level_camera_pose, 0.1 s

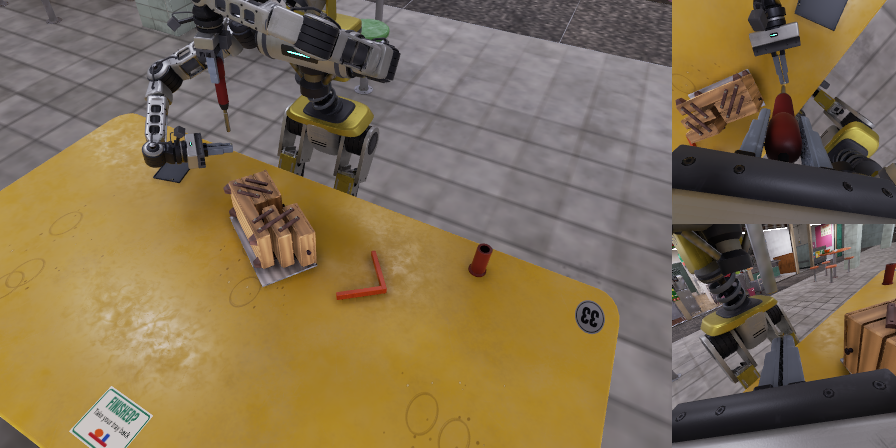R -319 849 1106, 95 12 29, 29 0 -96, 2. L -308 612 1108, -3 100 -1, 14 1 99, 34. Base. Camera 1008, 0 73 68, 100 0 0
R420712526595512529529500404002 L423653527497600499514501599034 B500500500

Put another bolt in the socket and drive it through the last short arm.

R420712527595512529529500404000 L423655527497600499514501599000
